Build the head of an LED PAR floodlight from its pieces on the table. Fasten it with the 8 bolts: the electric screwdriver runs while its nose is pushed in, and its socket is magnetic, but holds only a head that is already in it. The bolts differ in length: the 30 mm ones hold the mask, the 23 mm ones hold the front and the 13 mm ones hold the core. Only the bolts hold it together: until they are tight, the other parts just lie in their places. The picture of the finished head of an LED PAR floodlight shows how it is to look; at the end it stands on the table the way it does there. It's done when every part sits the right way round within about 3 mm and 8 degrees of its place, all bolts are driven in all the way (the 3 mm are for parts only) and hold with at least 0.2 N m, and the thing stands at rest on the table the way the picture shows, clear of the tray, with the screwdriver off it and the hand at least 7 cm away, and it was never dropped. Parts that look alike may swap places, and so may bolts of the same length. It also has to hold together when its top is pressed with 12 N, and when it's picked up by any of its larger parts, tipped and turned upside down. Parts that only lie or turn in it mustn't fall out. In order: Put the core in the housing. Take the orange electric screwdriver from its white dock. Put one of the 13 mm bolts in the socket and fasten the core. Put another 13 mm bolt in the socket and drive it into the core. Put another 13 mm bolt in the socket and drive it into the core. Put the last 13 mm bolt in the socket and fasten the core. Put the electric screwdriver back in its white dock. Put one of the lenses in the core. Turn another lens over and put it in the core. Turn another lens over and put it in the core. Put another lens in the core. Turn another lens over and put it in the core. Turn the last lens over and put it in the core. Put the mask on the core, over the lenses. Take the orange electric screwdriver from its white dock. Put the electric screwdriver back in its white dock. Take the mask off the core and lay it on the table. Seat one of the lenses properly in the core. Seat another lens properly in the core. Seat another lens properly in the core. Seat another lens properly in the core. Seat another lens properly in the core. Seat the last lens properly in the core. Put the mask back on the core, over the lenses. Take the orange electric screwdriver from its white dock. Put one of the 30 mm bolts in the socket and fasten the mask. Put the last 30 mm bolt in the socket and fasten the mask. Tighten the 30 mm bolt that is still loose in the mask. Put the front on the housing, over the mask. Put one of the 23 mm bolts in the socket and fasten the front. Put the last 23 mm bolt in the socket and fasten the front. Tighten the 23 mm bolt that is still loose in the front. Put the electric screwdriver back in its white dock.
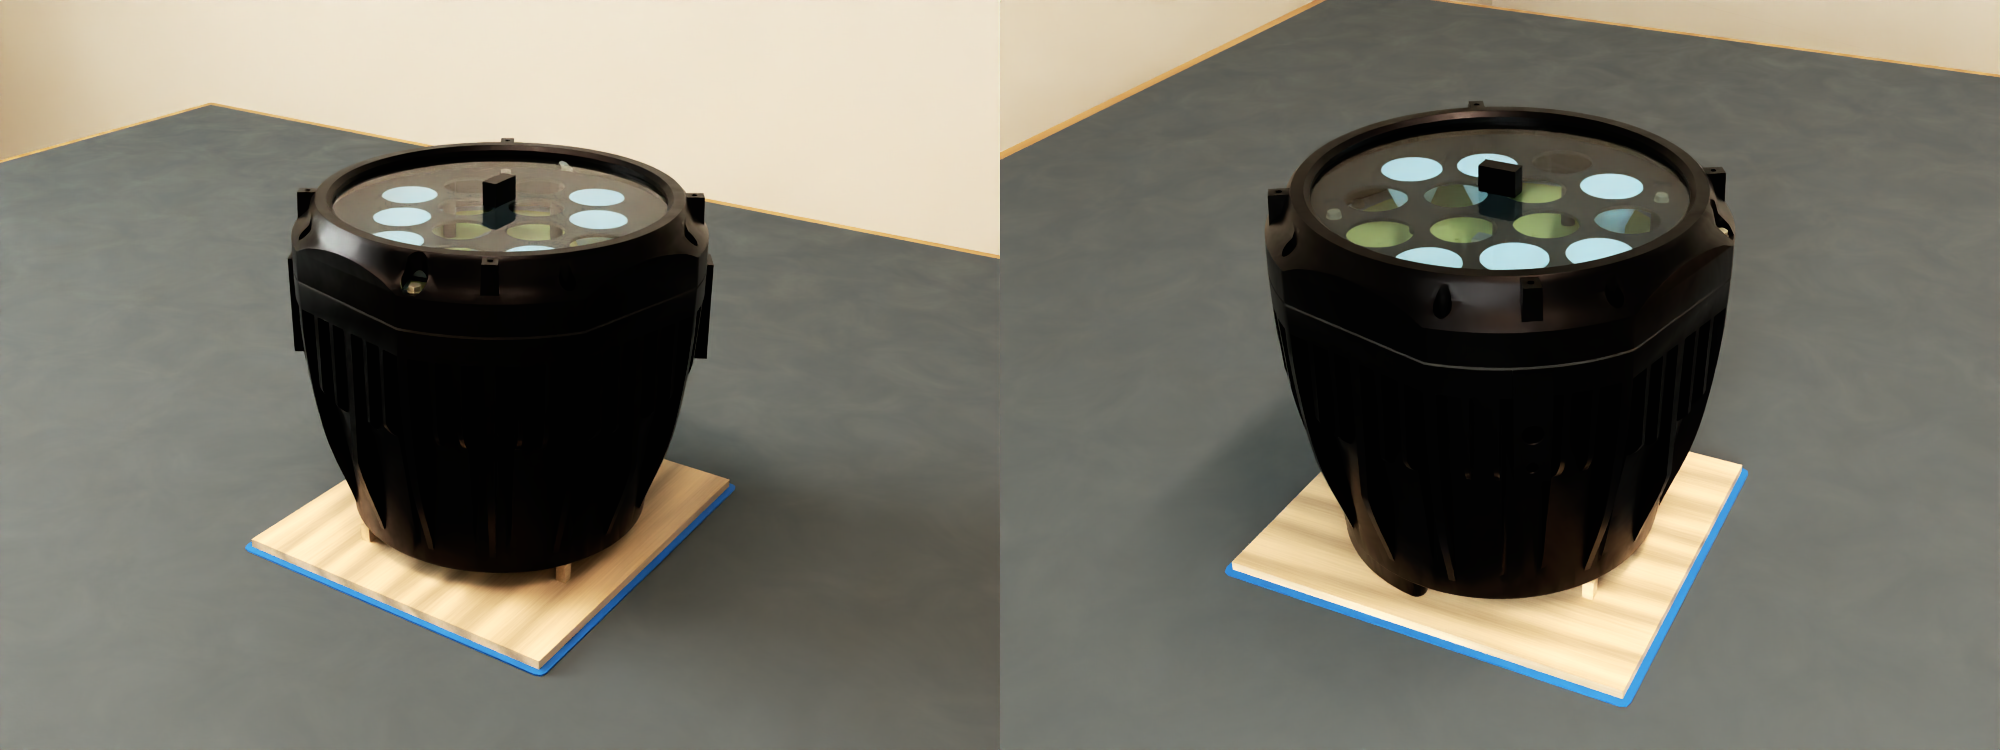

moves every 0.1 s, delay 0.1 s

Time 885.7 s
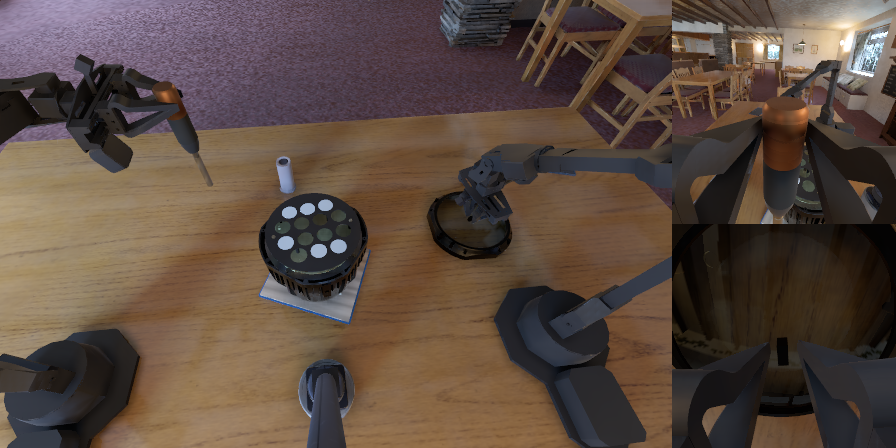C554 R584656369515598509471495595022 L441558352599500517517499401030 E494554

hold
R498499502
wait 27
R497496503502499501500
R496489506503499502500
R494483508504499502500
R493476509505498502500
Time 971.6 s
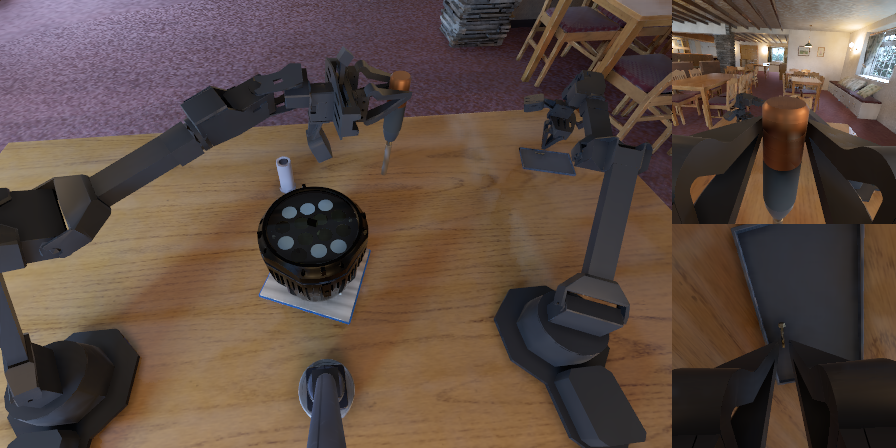C554 R658657438504600502461503408009 L522560362598501518519494402030 E494554

hold
hold
hold
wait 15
R505489502
R506493501
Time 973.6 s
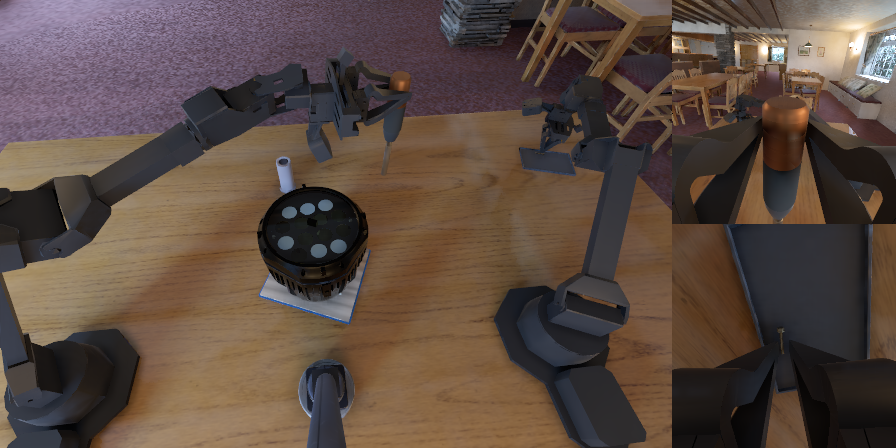C554 R658659438504600501461503408009 L522560362598501518518494402030 E494554

R507496502
R507498502
R506498502
R504501502
R503500501
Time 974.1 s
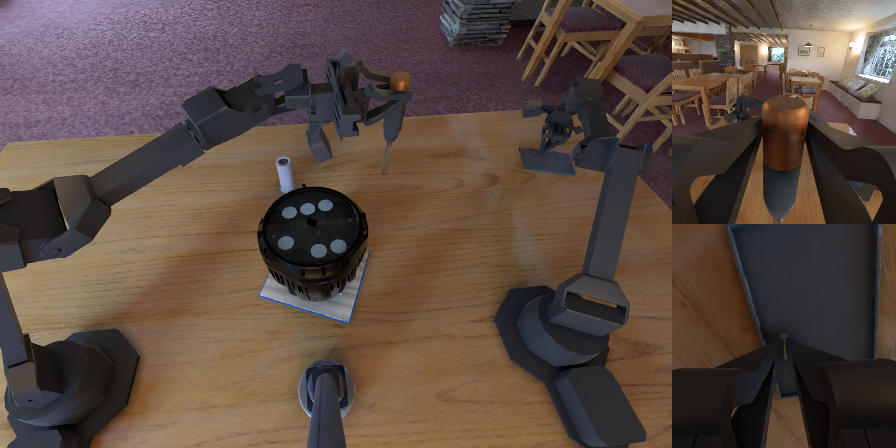C554 R659661438505600502461504408009 L522560362598501518518494402030 E494554

R503498501
R503494501
R504491501
R504489501502500499491
hold
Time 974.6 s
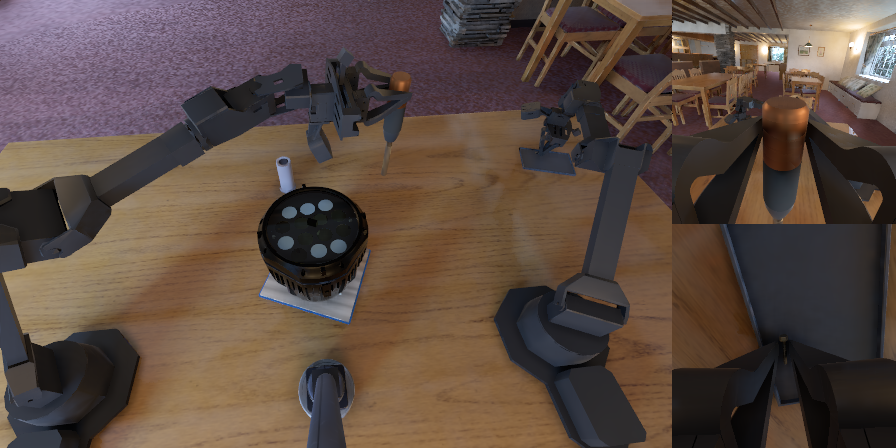C554 R659663438505600502461504408005 L522560362598501518518494402030 E494554

hold
hold
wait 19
R504486502
R504475504504500499500
R503463506506501498500
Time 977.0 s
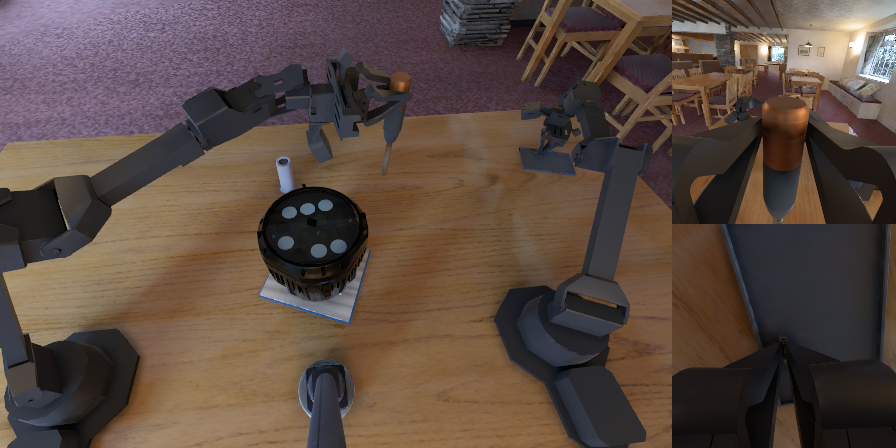C554 R659663438505600501461503408002 L522560362598501518518494402030 E494554

R496458508507501500500
R485455509507503502500
R470454508506505506500
R454459507505507509500
R438466505503509513500
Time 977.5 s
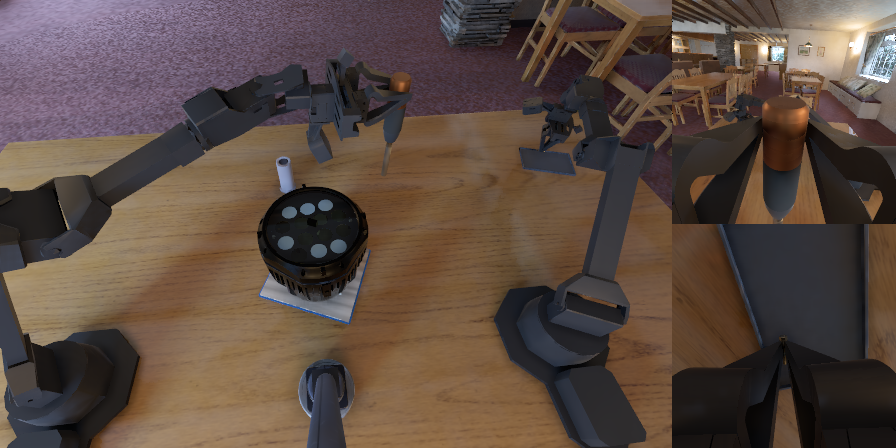C554 R655658438500600502456502410002 L522560362598501518518494402030 E494554

R428474501501510516500
R423478497500512518500
R423478494498513519500
R423475492497514518500
R422474489495515518500
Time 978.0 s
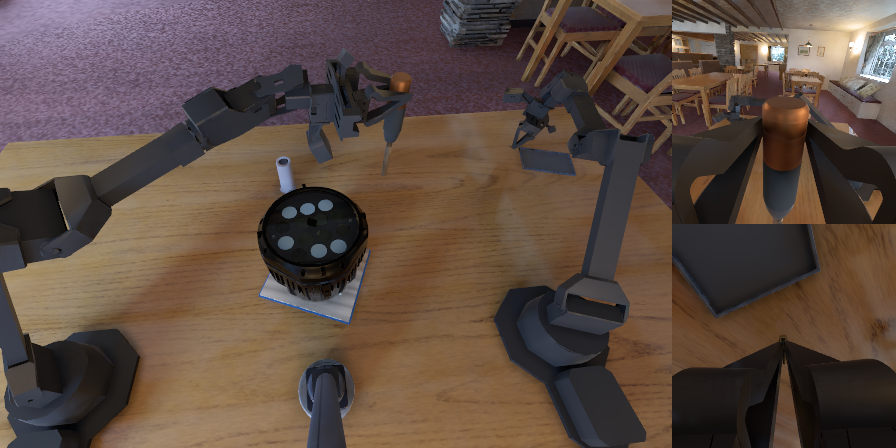C554 R628656436478597498443485419002 L522560362598501518518494402030 E494554

R421473485494515518500
R421473481493515518500
R424472479491515518500
R428471477489516517500
R430470475487516517500
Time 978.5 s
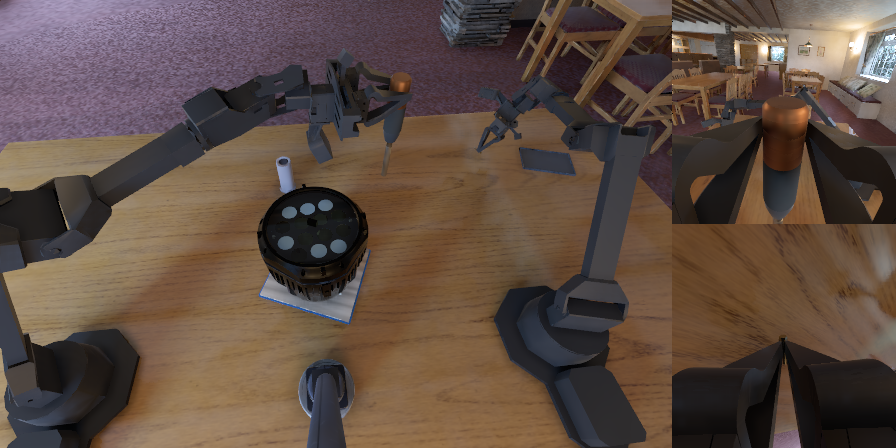C554 R598654428454588491433459438002 L522560362598501518518494402030 E494554

R431469473485516516500
R430467470484516516500
R430466466482517516500
R432464464480517515500
R435463461478517515500
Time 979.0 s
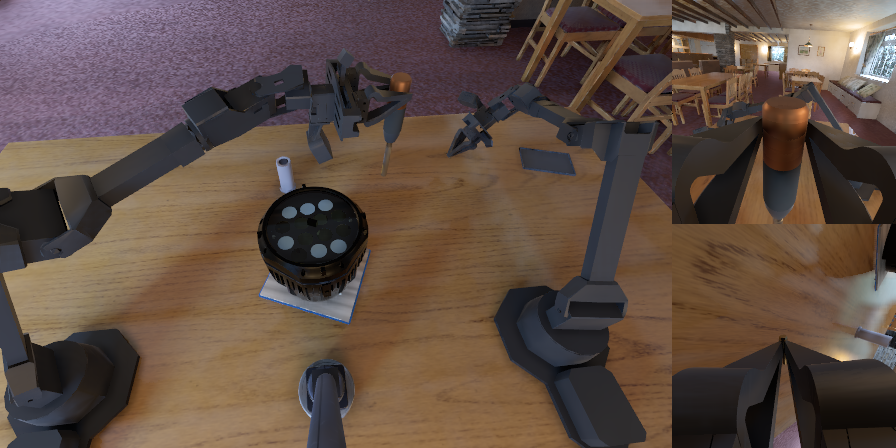C554 R572648416434573482433432470002 L522560362598501518518494402030 E494554

R438462459476517514500
R440462455473517513500
R442462452471517512500
R443463449468517512500
R445463447466518511500
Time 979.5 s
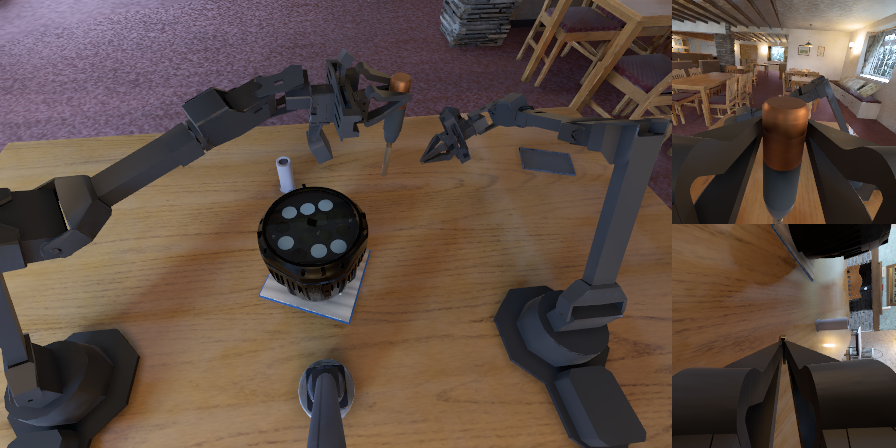C554 R549640399419552474443420517002 L522560362598501518518494402030 E494554

R448464447464517510500
R454465447462517509500
R460467448461516508500
R467468449459516507500
R472470450459515506500
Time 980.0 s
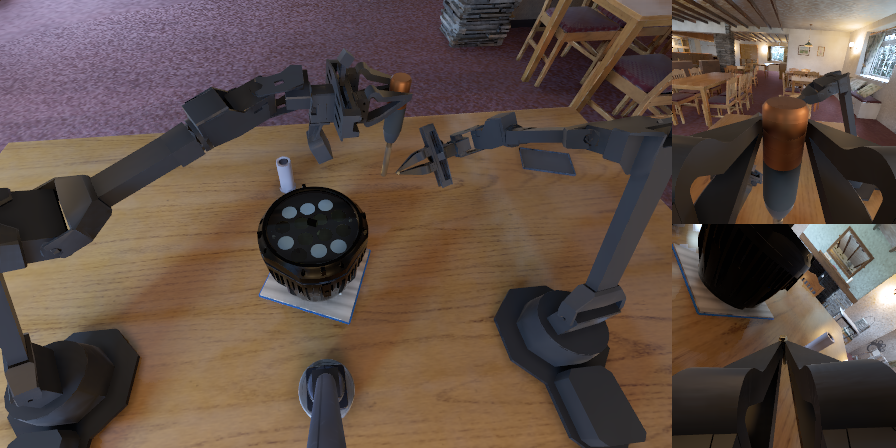C554 R532632380409531473459436565002 L522560362598501518518494402030 E494554

R477472451459515504500
R480475454460514504500
R482478460465512503500
R483479467471509503500
R484479476480507502500
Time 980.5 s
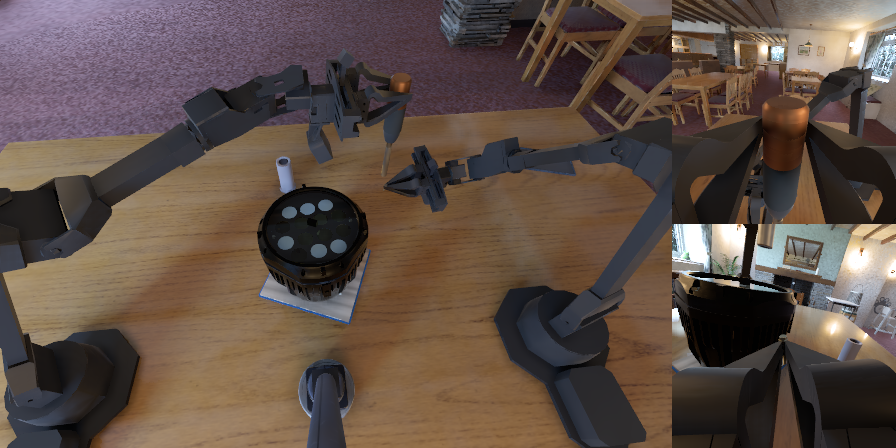C554 R523626361403513479477484596002 L522561362598501518518494402030 E494554

R487477485488505502500
R492477492
R496477497498502503500
R498479499501501503500
R498480499503500502500
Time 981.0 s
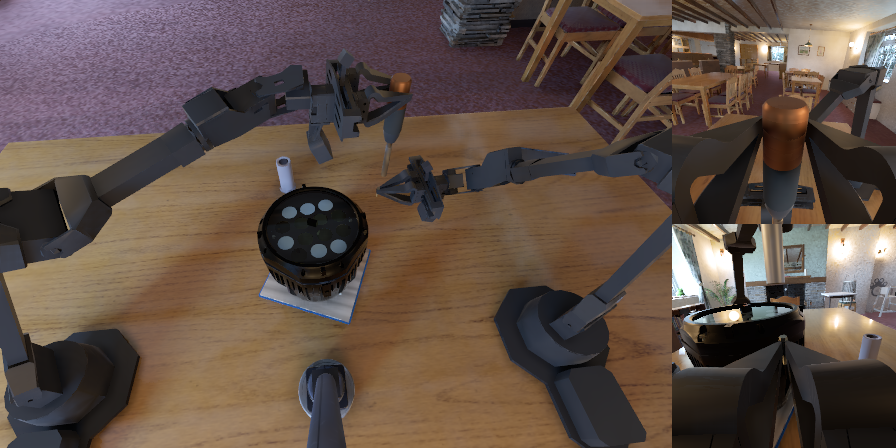C554 R519621355402509483484504599002 L522561362598501518518494402030 E494554

R498483499504499502500
hold
hold
hold
hold
hold
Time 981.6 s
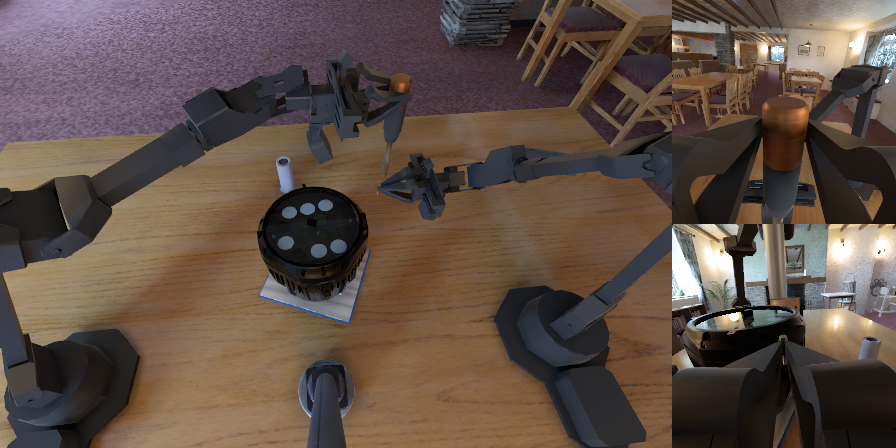C554 R519619355402509483484503599002 L522561362598501518518494402030 E494554

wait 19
R498483501
R500478502
R501472503
R502469504
R503470505
R503474505
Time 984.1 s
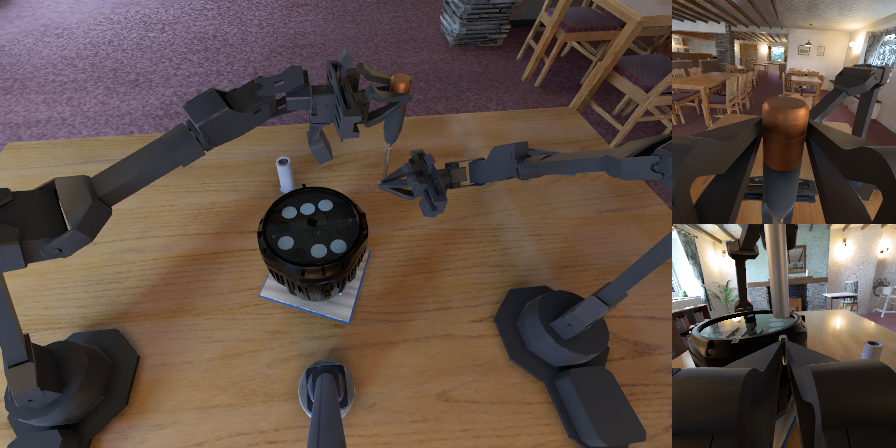C554 R519615355402509482483504598002 L522561362598501518518494402030 E494554

R502478504
R501480503
R501482503
hold
hold
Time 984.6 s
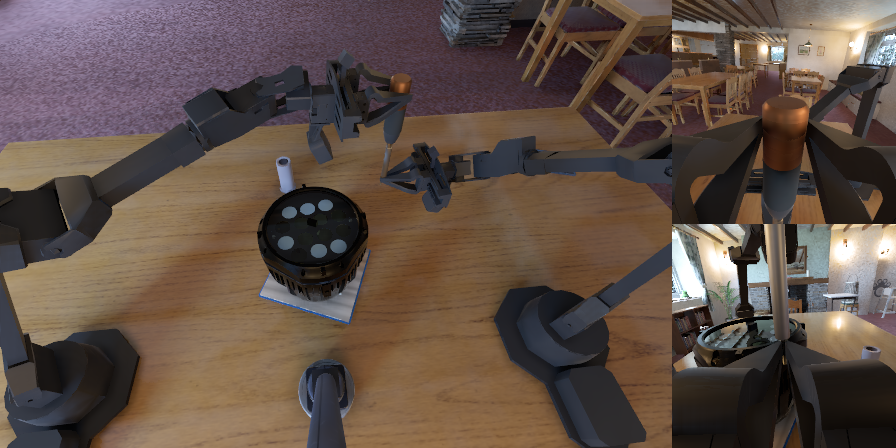C554 R519612355402509482482504598002 L522561362598501518518494402030 E494554

R500483504
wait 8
R502484503
R504484502
R506484502 L497483496502500497500
R507484502 L497486496501500498500
L498489496
R504485501 L498491496501500499500
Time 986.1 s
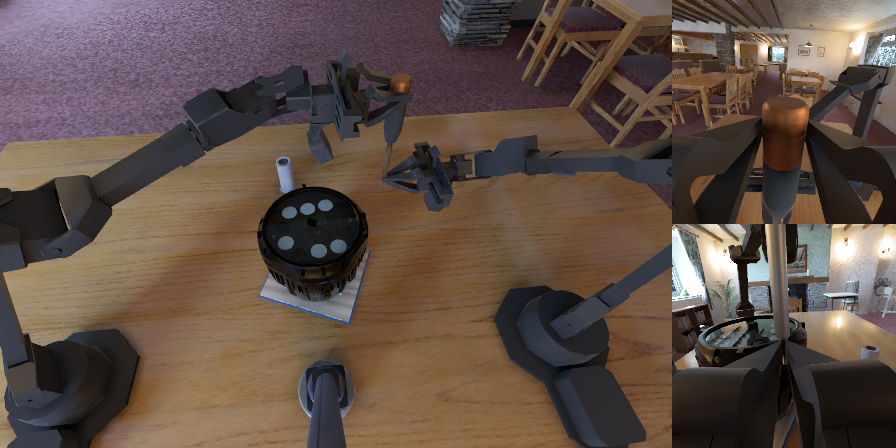C554 R520612355402510482482504598002 L522561362598501519519494402030 E494554

R501483502 L498491497
R498481502
R496483503
R494485503
R493485502
R491485501
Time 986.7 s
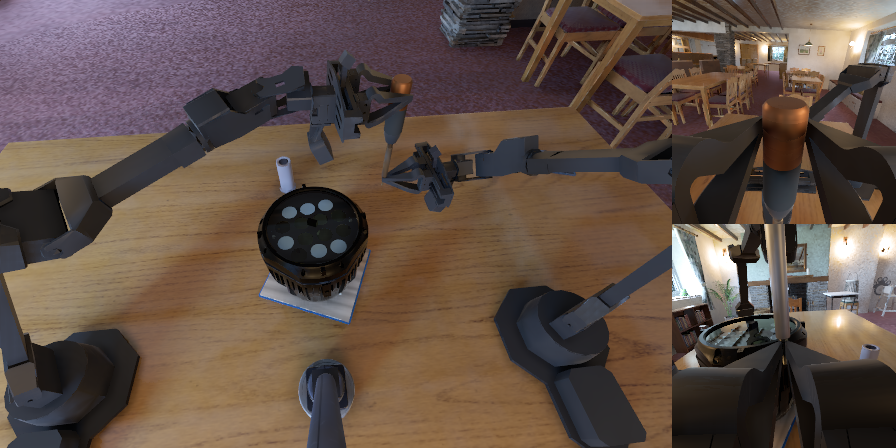C554 R520612355402510483483504598002 L523561361598502519519495402030 E494554

R490485500
R490485499
hold
hold
R494487497 L500490494
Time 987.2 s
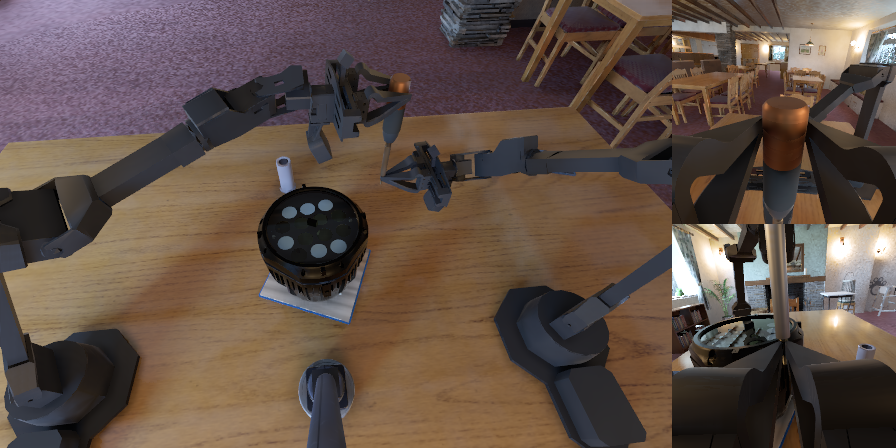C554 R520612356402510484485503599002 L522561362598502519519495402030 E494554

R497488497
R499486497
R500484497
R501483497
hold
hold
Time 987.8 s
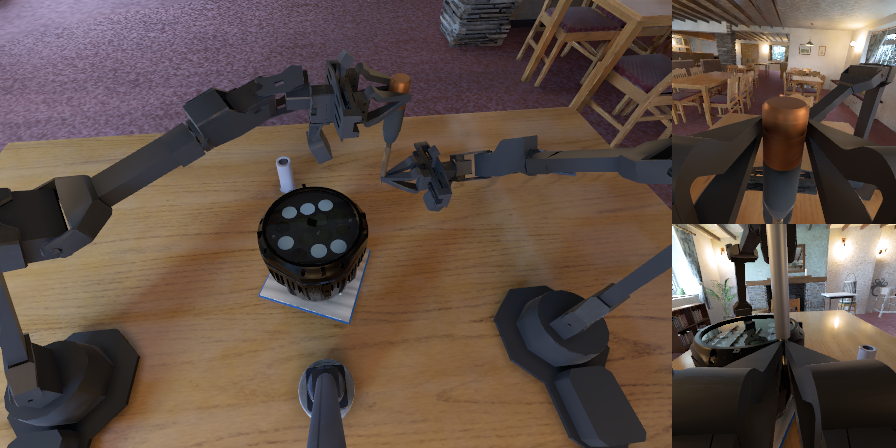C554 R520612355402510483484503599002 L522561362598502519519494402030 E494554

hold
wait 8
R500482500502500504509
R499479501
R499477502
R500475503
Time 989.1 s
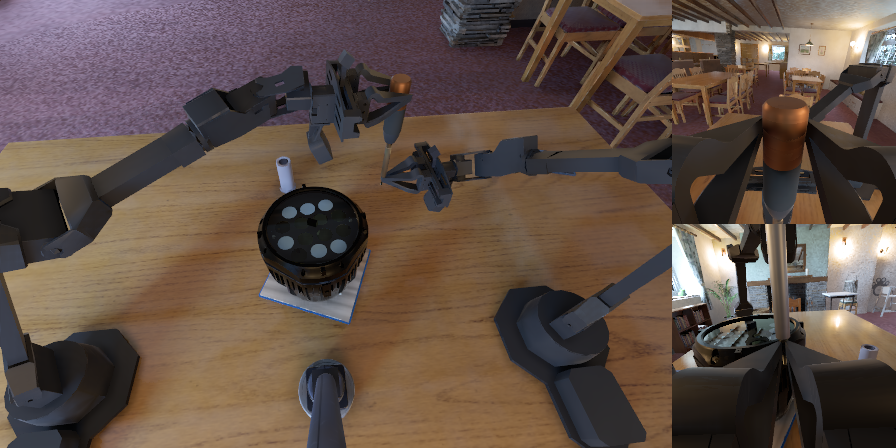C554 R520612355402510483483504598002 L522561362598502519519494402030 E494554

R500474503
hold
hold
R499475503505500505509
hold
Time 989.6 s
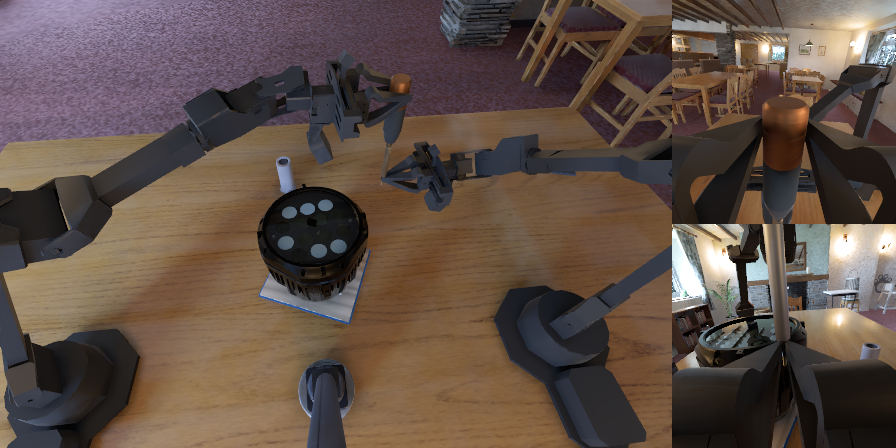C554 R520612355402511482483505598003 L522561362598502519519494402030 E494554

R499477503504501505500
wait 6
R499476503 L499493496
R499472503504501506500 L500498497500501500500
R499469503504501507500 L501505498500501501500
R499465503505501508500 L503511499499501503500
R499463503506501509500 L504517501499501504500
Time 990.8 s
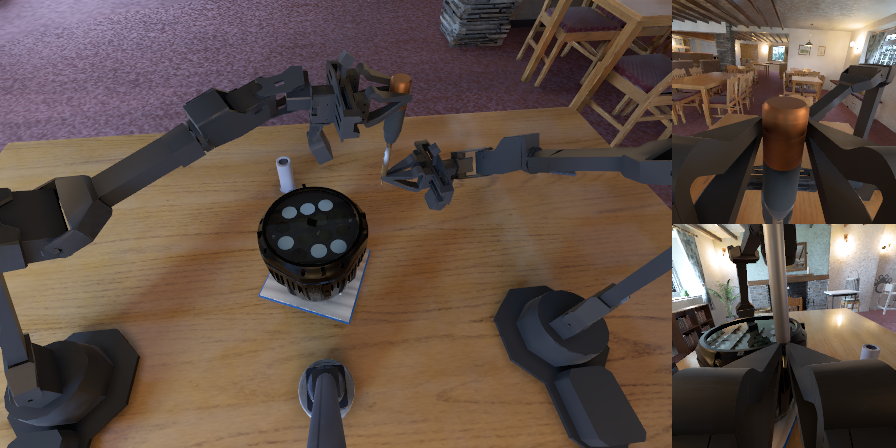C554 R520611355402511482483505598003 L523561362598502519519494402030 E494554

R499460503506501510500 L505523502498501505500
R499459503 L505524502498501505500
L505525503
hold
L505525502499501505500
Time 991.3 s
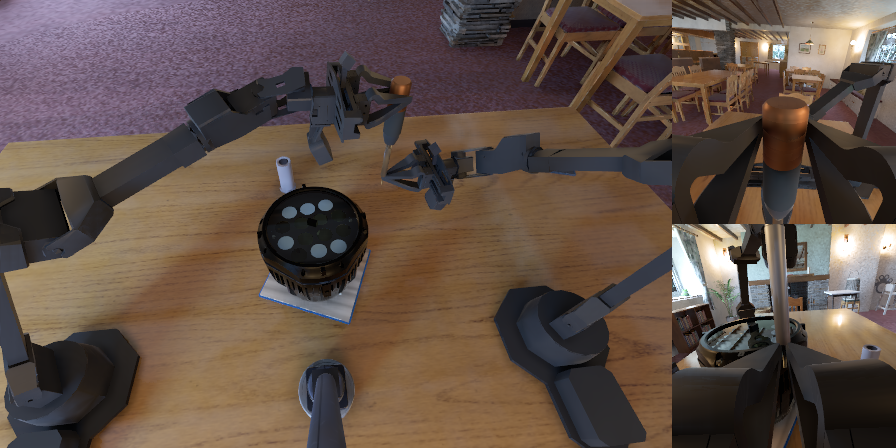C554 R520611355402511482482505598003 L523562362598503519519493402030 E494554

hold
hold
L505525502
hold
R498460503 L504521501499501504500
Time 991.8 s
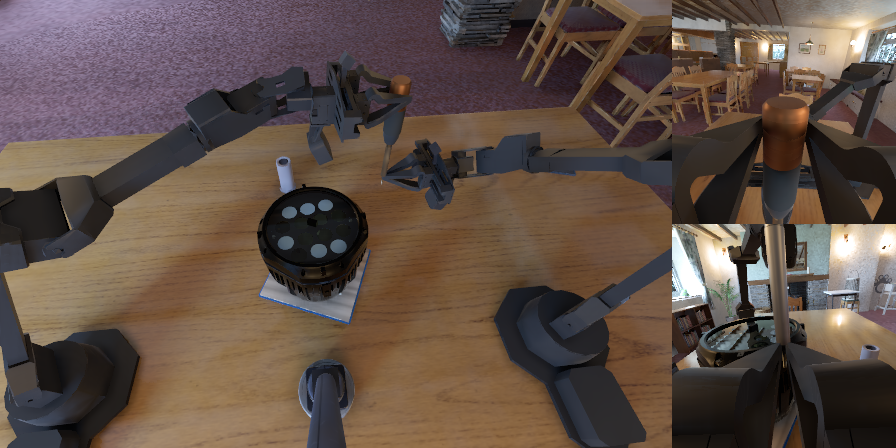C554 R520611355402511482483505598003 L523562362598503519519494402030 E494554

R498465503505501509500 L501509500500501502500
R498470502505501508500 L498497498501501500500
R499476502504500506500 L495485495502500498500
R500493501502500501500 L496482496502500497500
R500493501
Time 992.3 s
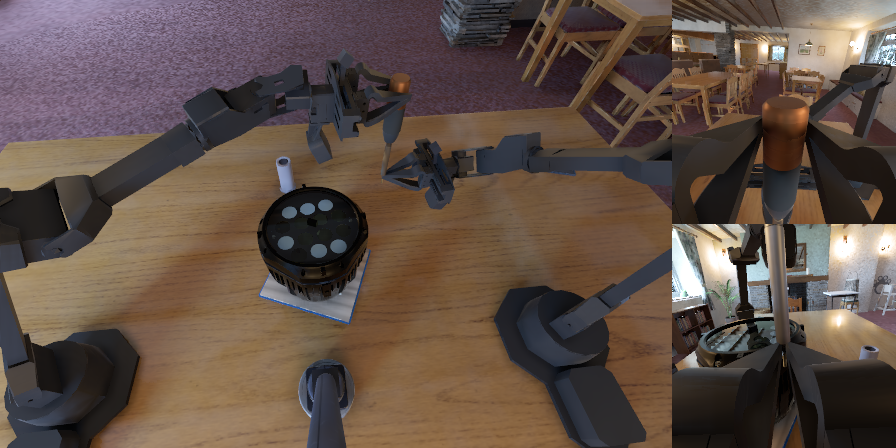C554 R520611355402511482483505598003 L522560362598501519519494402030 E494554

L497486497
R500492501501500502509
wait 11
R499492502501501502500
hold
hold
hold
R499491501501501502514
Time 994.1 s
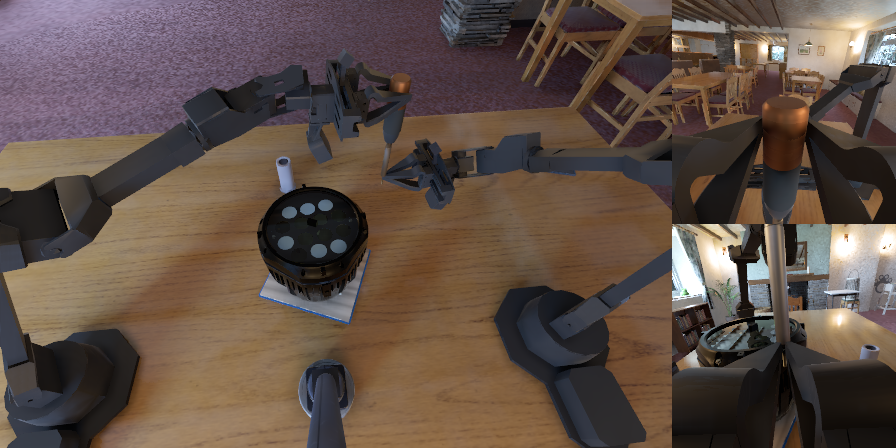C554 R520611355402511482483505598002 L522561362598502518519494402030 E494554

R499491501501500502506
hold
hold
L496483498
L497480498
R500493501 L497478498
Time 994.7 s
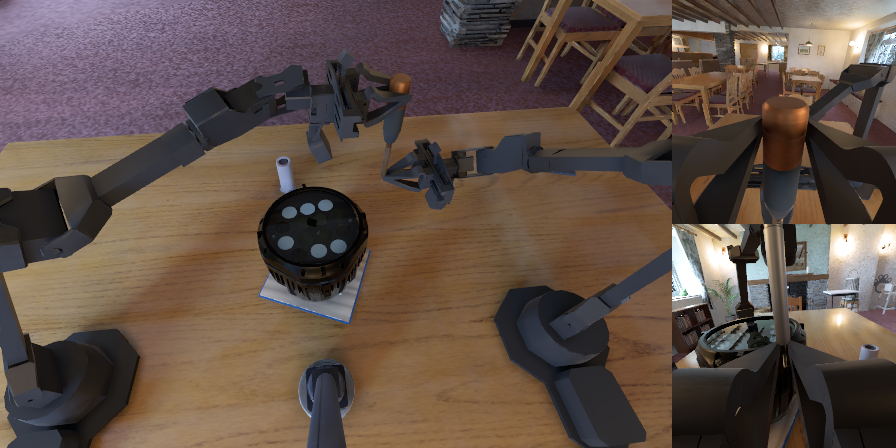C554 R520611355402511482483505598007 L522561362598502518519494402030 E494554

R500496502
R500498502501501503500 L496477497502500496500
R501501503
R504501503 L495475498
R509499503501501501500 L495475497
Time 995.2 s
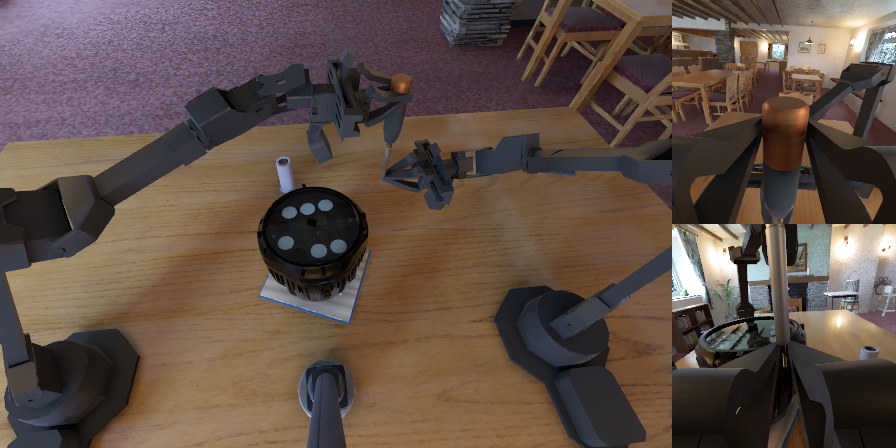C554 R520611355402510482483504598007 L523561362598503518518494402030 E494554

R515497503
R521495505
R524491504
R525489504
R523488503 L490472496
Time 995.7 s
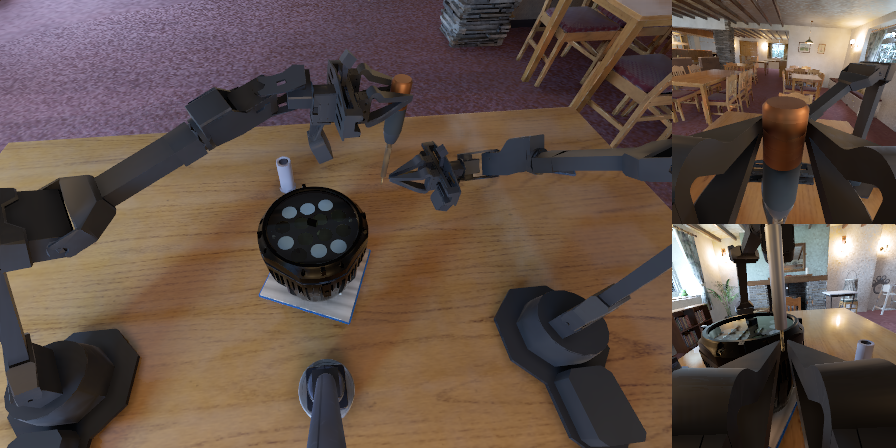C554 R525613357402511483483505598006 L523561362598503518518494402030 E494554

R519489503501500501500 L481467495503501496500
R514490501 L468465494504503497500
L454464493504505498500
L440463492504507498500
L430466488503510498500
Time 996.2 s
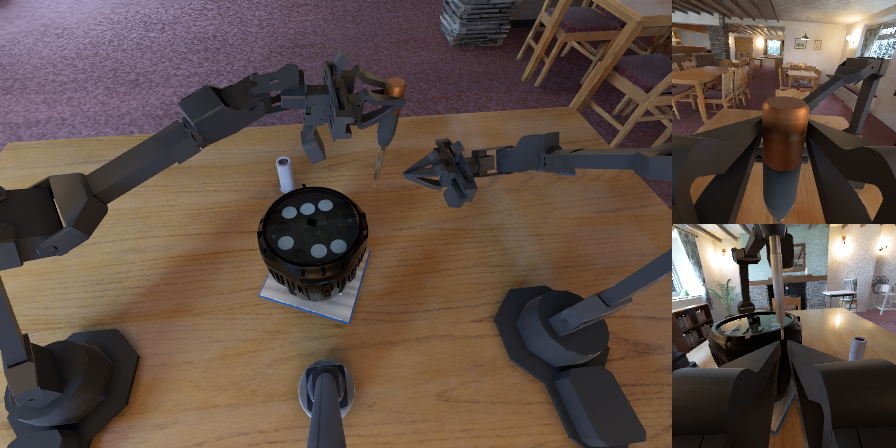C554 R532612358402511483483505598006 L517561361599506514514495401030 E494554

L425470481503512498500
L423471474503513497500
L423471467504513495500
L422472459504514493500
L424474455504514491500
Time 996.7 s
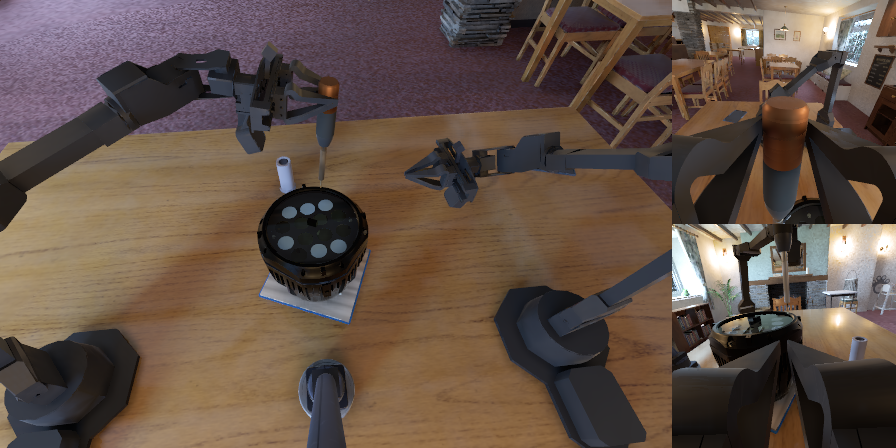C554 R532612358402511482483505598006 L494560357600508499500495400030 E494554

L430476456504513490500
L441481461504510490500
L454486467504508491500
L467492475504505492500
L478495483
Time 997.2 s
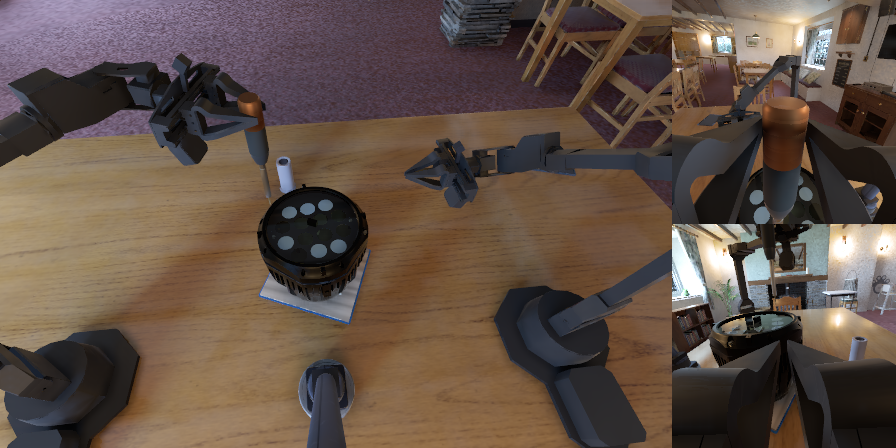C554 R532612358402511482483505598006 L468559343598501482482499402030 E494554

L487495490
L492492493
L494489495
hold
hold
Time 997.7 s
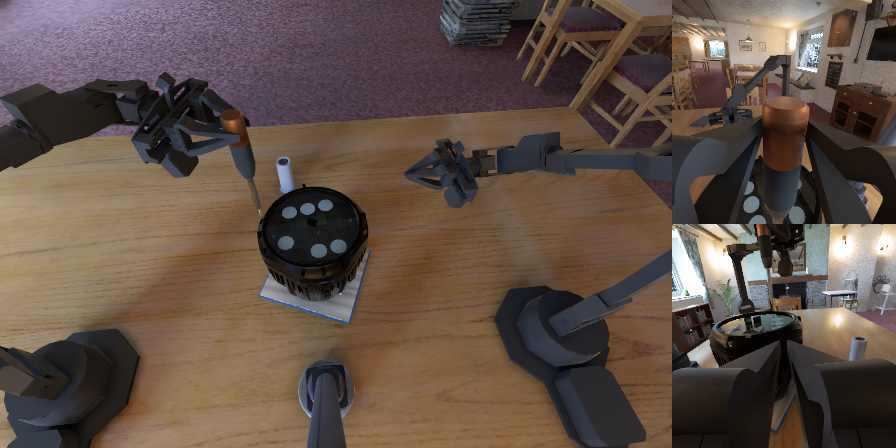C554 R532612358402511482483505598006 L465562341598499480480499402030 E494554

hold
L495484495
hold
hold
hold
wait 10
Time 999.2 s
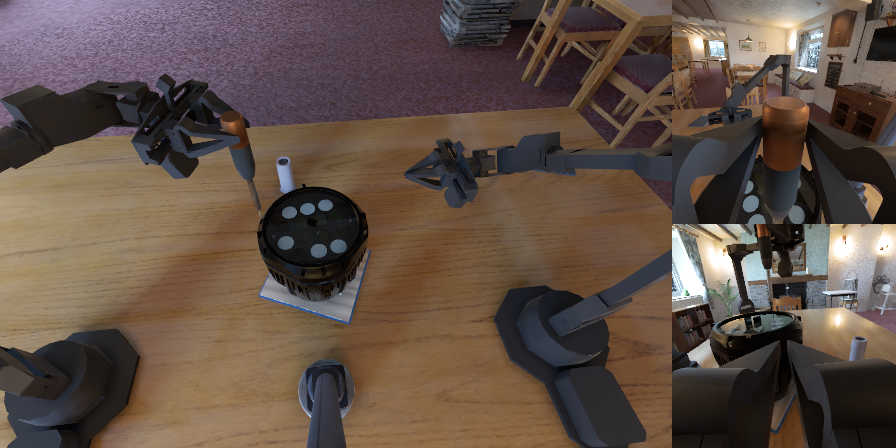C554 R532612358402511482483505598006 L465563341598499480480499402030 E494554

L495484495
L496486495
L496488494
L497490493
L498492492
L498492492
L498492492
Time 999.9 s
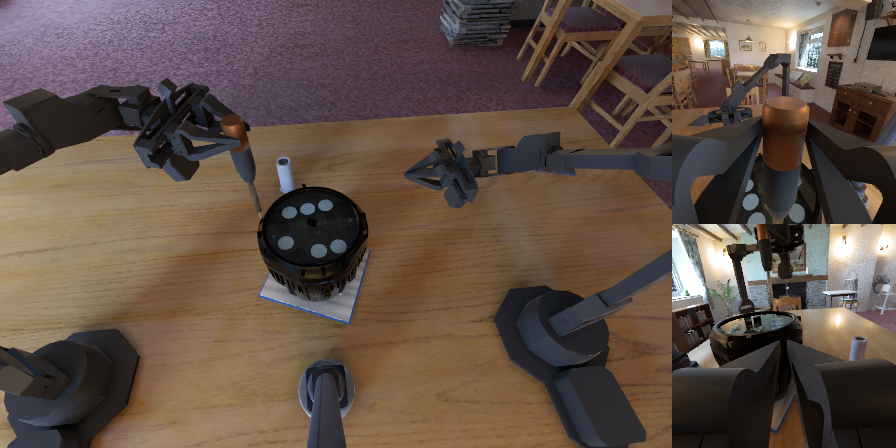C554 R532612358402511482483505598006 L465565341598499481481499402030 E494554

hold
hold
hold
hold
hold
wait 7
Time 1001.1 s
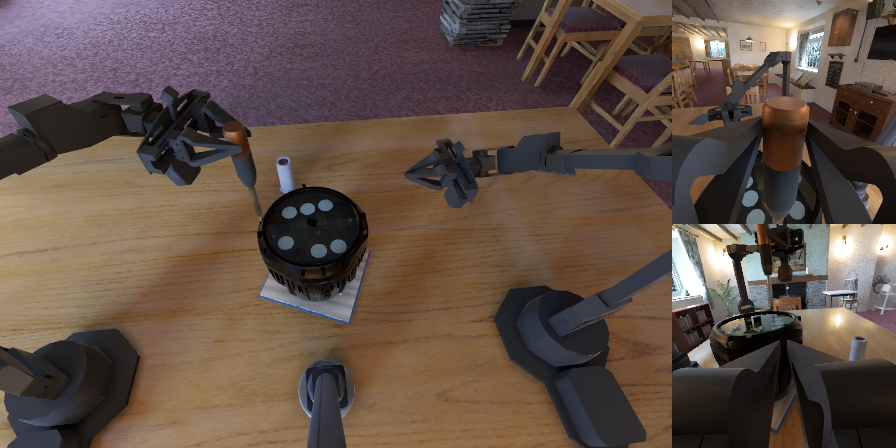C554 R532612358402511482483505598006 L465566341598499481481499402030 E494554

L500487494502500497500
L502490497
L503492497501501498500
L504493497
L502493500500500498500
L499491502
L497490503501499498500
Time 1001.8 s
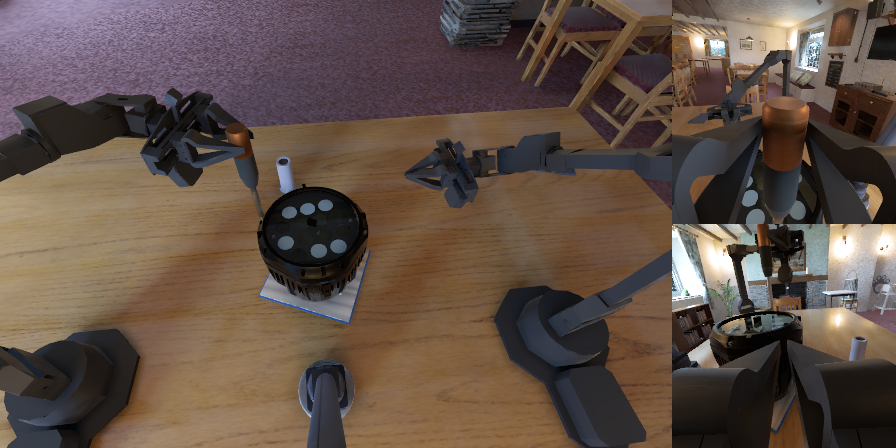C554 R532612358402511482483505598006 L466567341598500481481498402030 E494554

hold
L498489501
L500489498501500497500
L501489497501501497500
L502489496
L501489498
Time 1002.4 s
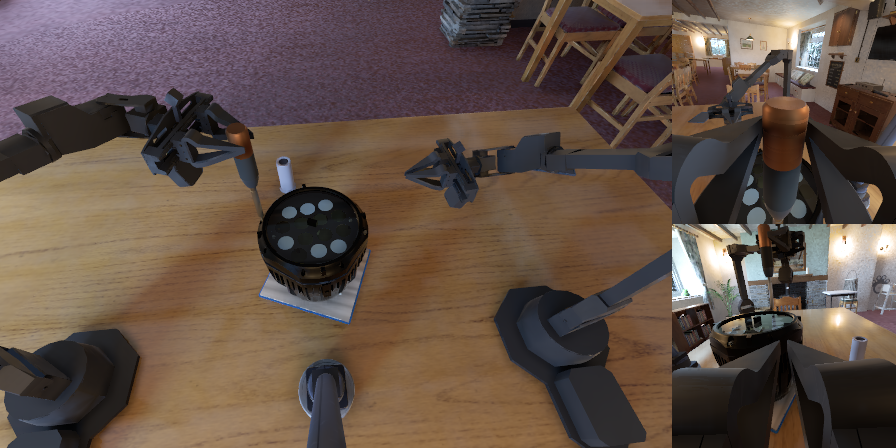C554 R532612358402511482483505598006 L465568342598500481481498402030 E494554

L499490501501500498500
L498490502501499498500
L497490503
L499490501
L501490498501500498500
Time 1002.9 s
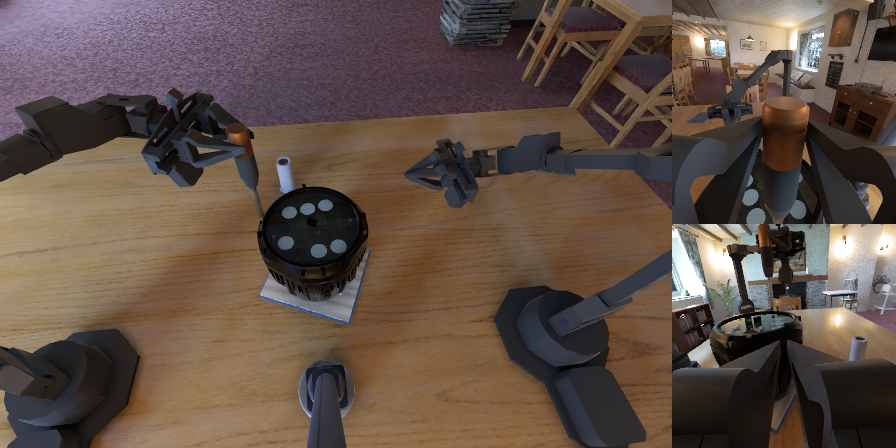C554 R532612357402511482483505598006 L465568342598499481481498402030 E494554

L502490497501501498500
L502490496
L501491497
L500492500501500498500
L499493502
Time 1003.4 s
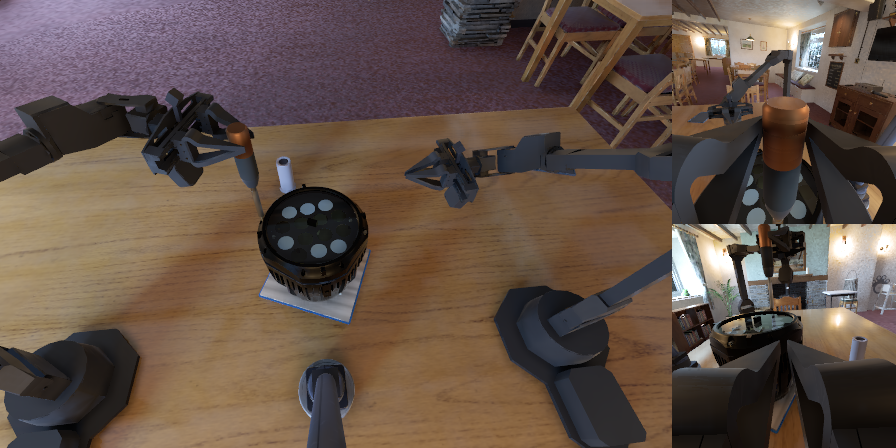C554 R532612357402511482483505598006 L465568342598499481481498402030 E494554

L499494503
hold
hold
hold
hold
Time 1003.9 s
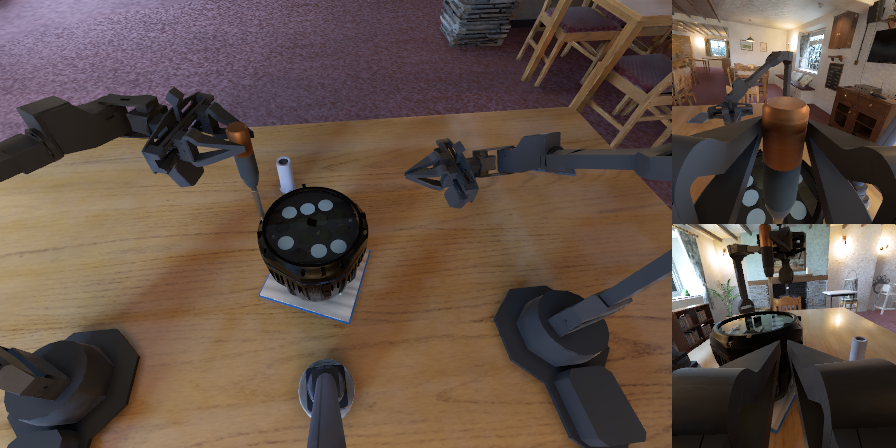C554 R532612357402511482483505598006 L465568342598498481481497402030 E494554

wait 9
L500493500
L500485494504500498500
L500478489506500497500
L499475487507501497500
L498473485507501496500
L498473487
